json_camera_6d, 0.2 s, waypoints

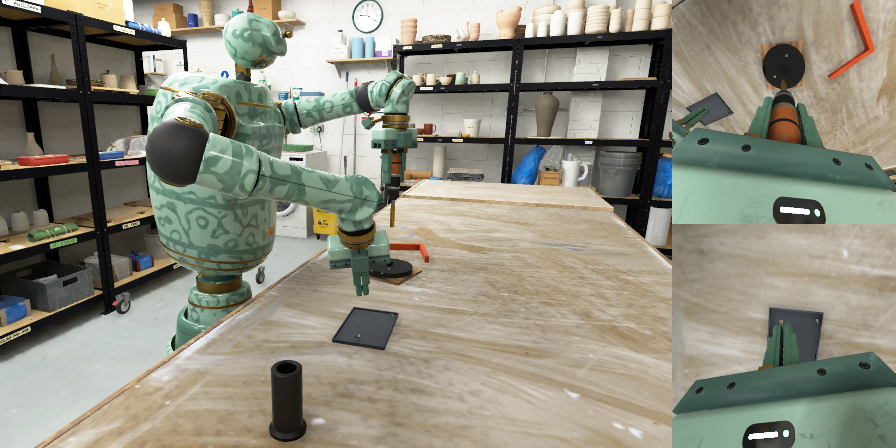R 52 127 867, 10 83 55, 99 -11 -3, 2. L 143 -114 1088, -1 97 22, 82 -12 55, 32. Base. Camera 385, 0 -97 -23
{"right": {"position": [0.052, 0.127, 0.867], "rotation": [-0.036, -0.553, 0.833, 0.994, -0.107, -0.028], "gripper": 0.002}, "left": {"position": [0.143, -0.114, 1.088], "rotation": [-0.567, -0.188, 0.802, 0.824, -0.122, 0.554], "gripper": 0.032}, "base": [0.000, 0.000, 0.000]}

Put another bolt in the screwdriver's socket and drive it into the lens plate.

{"right": {"position": [0.045, 0.092, 0.906], "rotation": [-0.121, -0.728, 0.674, 0.979, -0.202, -0.042], "gripper": 0.000}, "left": {"position": [0.143, -0.115, 1.088], "rotation": [-0.567, -0.188, 0.802, 0.824, -0.122, 0.554], "gripper": 0.022}, "base": [0.000, 0.000, 0.000]}
